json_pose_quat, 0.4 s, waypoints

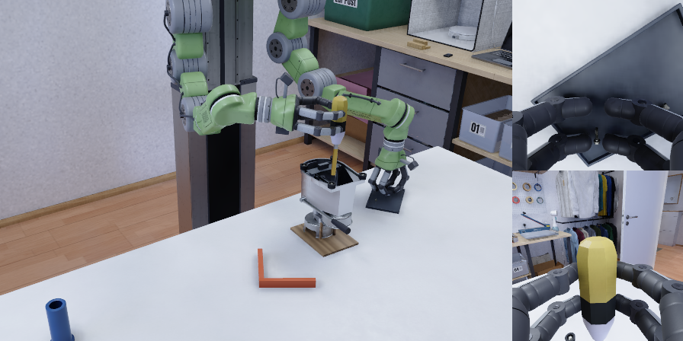R 610 -115 1133, 64 76 -7, 76 -64 0, 26, tips 18 -21 146, 18 21 145, -18 21 146, -18 -21 145. L 472 250 768, 0 1 -100, 2 -100 -1, 9, tips 18 13 130, 18 -13 130, -18 -13 130, -18 13 131. Base. Camera 1478 -949 1597, -73 51 -45, 57 82 1
{"right": {"position": [0.610, -0.115, 1.133], "rotation": [0.287, -0.663, -0.308, -0.619], "gripper": 0.026, "thumb": [0.018, -0.021, 0.146], "index": [0.018, 0.021, 0.145], "middle": [-0.018, 0.021, 0.146], "ring": [-0.018, -0.021, 0.145]}, "left": {"position": [0.472, 0.250, 0.768], "rotation": [0.003, -1.000, -0.009, 0.002], "gripper": 0.009, "thumb": [0.018, 0.013, 0.130], "index": [0.018, -0.013, 0.130], "middle": [-0.018, -0.013, 0.130], "ring": [-0.018, 0.013, 0.131]}, "base": [0.000, 0.000, 0.000]}

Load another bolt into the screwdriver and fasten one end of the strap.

{"right": {"position": [0.609, -0.116, 1.134], "gripper": 0.011, "thumb": [0.017, 0.010, 0.130], "index": [0.019, -0.024, 0.116], "middle": [-0.017, -0.026, 0.115], "ring": [-0.017, 0.023, 0.119]}, "left": {"position": [0.472, 0.250, 0.759], "rotation": [0.003, -1.000, -0.004, 0.002], "gripper": 0.010, "ring": [-0.018, 0.013, 0.130]}}
